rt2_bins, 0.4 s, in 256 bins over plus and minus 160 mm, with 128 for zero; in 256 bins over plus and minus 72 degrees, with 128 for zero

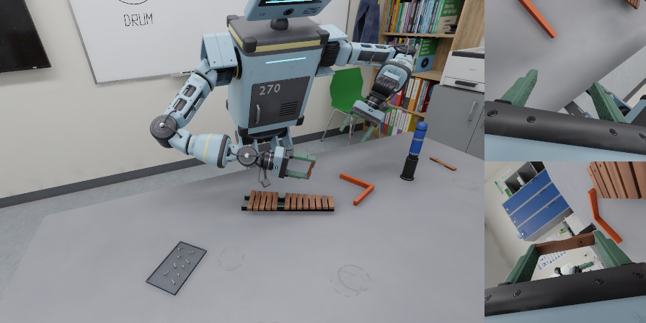R 463 -70 134, 49 86 -16, -39 4 -92, 85. L 333 207 151, 0 -54 -84, -54 -71 46, 84. Base. Camera 1098 -487 585, -84 25 -49, 32 95 -7

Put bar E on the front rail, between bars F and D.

0 125 116 124 116 97 160 79 130 196 124 141 118 108 28 128 128 128
